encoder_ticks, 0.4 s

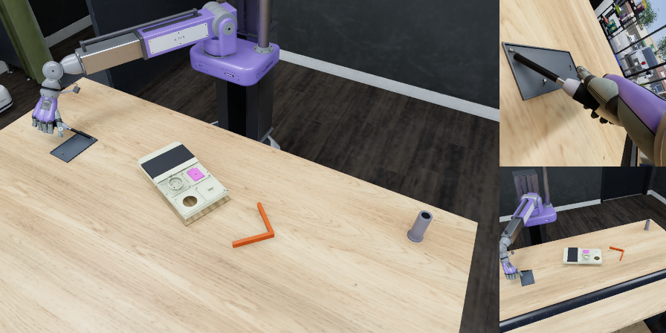R joints 29 88 208 27 -59 -69, 764 -308 31, 9 -19 -98, 89 46 -1, 0, tips 65 95 79, 21 44 86, 5 35 82, -11 34 78, -27 40 74. Torso joints 520. Base. Camera 1409 915 1021, -62 -34 -71, -49 87 1
2378,3045,208,2361,1372,1265,0,65,95,79,21,44,86,5,35,82,-11,34,78,-27,40,74,520,0,0,2048

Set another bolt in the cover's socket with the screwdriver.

2372,3050,203,2333,1381,1291,0,64,96,80,21,42,81,5,35,76,-11,34,74,-27,39,72,520,0,0,2048
